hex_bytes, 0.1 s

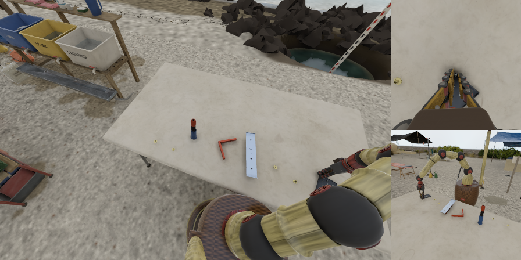R 778 914 247, 0 100 0, 99 0 15, 11. Base. Camera 940, 0 85 53, 100 0 0

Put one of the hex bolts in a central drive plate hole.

7FD8017E67FA7D3800E59800800800
